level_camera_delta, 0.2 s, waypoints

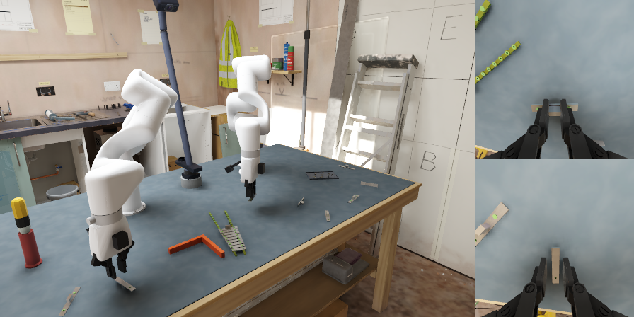R -348 553 750, 0 100 0, 60 0 80, 24. L 41 530 1197, 0 100 1, 36 -1 93, 17. Camera 613, -1 31 95, 100 2 0

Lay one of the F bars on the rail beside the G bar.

R500500500500499500500 L424503384499589501492
